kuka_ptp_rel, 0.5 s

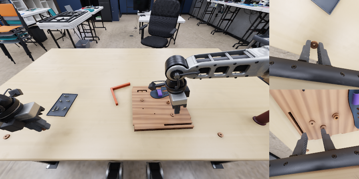R joints 95 39 -106 118 -92 94 -9, 356 -184 843, -5 -28 -96, 100 -5 -4, 36. L joints 83 99 -97 130 -93 76 -134, 272 368 827, 0 -11 -99, 27 -96 10, 19. Torso joints 338. Base. Head 0 47. Camera 120 0 1211, 68 0 -73, 0 -100 0

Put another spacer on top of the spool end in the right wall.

R: PTP_REL {A1 -1.25, A2 15.17, A3 10.62, A4 -8.13, A5 22.17, A6 -11.72, A7 -18.83}
L: PTP_REL {A1 2.85, A2 -8.94, A3 4.26, A4 -3.94, A5 20.34, A6 -5.14, A7 4.34}
L: GRIP(13.1)
SET_torso({t1 3.2})
